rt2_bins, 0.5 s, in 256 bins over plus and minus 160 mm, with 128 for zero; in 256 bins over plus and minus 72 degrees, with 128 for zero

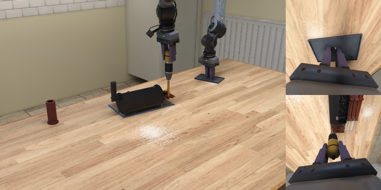R 391 -169 234, 0 12 -99, -100 0 0, 35. L 282 267 17, 2 13 -99, -100 2 -1, 19. Base. Camera 1435 -1183 647, -71 59 -38, 64 77 -1

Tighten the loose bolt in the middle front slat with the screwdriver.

0 129 131 128 128 128 128 255 128 128 128 128 128 128 203 128 128 128
